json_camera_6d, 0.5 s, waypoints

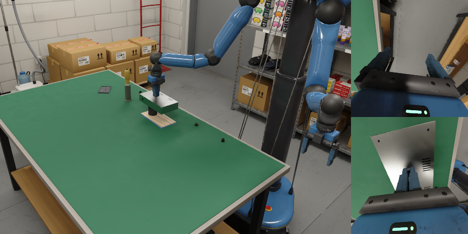R -117 -137 1928, -3 87 49, 78 -28 56, 8. L 550 151 1250, -3 88 48, 66 38 -65, 94. Base. Camera 965, 3 -88 -48
{"right": {"position": [-0.117, -0.137, 1.928], "rotation": [-0.625, -0.397, 0.672, 0.780, -0.280, 0.560], "gripper": 0.008}, "left": {"position": [0.550, 0.151, 1.250], "rotation": [0.749, -0.297, 0.592, 0.661, 0.377, -0.648], "gripper": 0.094}, "base": [0.000, 0.000, 0.000]}

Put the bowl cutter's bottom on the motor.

{"right": {"position": [-0.118, -0.134, 1.929], "rotation": [-0.625, -0.391, 0.676, 0.780, -0.284, 0.558], "gripper": 0.036}, "left": {"position": [0.550, 0.151, 1.249], "rotation": [0.749, -0.297, 0.592, 0.661, 0.377, -0.648], "gripper": 0.094}, "base": [0.000, 0.000, 0.000]}
